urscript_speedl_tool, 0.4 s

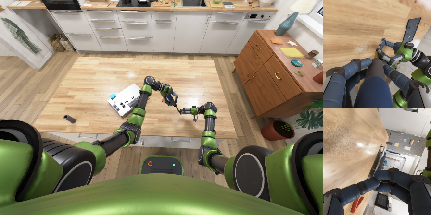R 147 790 407, -97 23 3, -23 -92 -32, 0, tips 0 -5 128, 12 4 129, -12 3 130. L 90 689 441, 50 81 -30, 86 -50 9, 19, tips 0 18 145, 12 -18 146, -12 -20 146. Base. Camera 876, 0 87 50, 100 0 0

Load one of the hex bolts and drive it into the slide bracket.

speedl(in_tool([0.000, 0.000, 0.000, 0.00, 0.00, 0.00]), a=5) # right
rq_move(255) # right
set_thumb([0.000, 0.000, 0.000]) # right
set_index([0.000, 0.000, 0.000]) # right
set_middle([0.000, 0.000, 0.000]) # right
speedl(in_tool([0.001, 0.002, 0.005, 0.00, 0.00, 0.00]), a=5) # left
rq_move(246) # left
set_thumb([0.000, 0.000, 0.000]) # left
set_index([0.000, 0.000, 0.000]) # left
set_middle([0.000, 0.000, 0.000]) # left
set_base([0.000, 0.000, 0.000])
